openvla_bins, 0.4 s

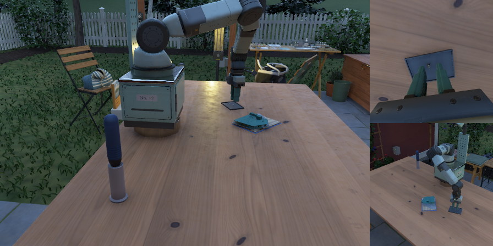R 256 -126 1480, -1 93 38, 27 37 -89, 24. Camera 1241, 0 -93 -38

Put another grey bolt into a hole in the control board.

128 128 130 128 124 126 65
